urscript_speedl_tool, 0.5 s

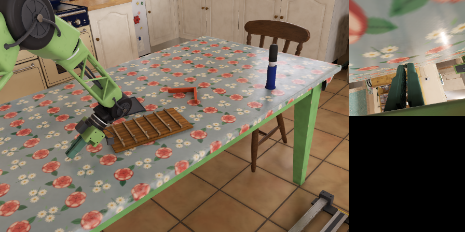R -401 604 819, -68 58 -44, 54 0 -84, 5. Base. Camera 633, -4 50 87, 100 7 0

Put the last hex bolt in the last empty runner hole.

speedl(in_tool([0.013, -0.035, -0.073, 0.04, 0.51, 0.08]), a=5)
rq_move(249)
set_base([0.000, 0.000, 0.000])
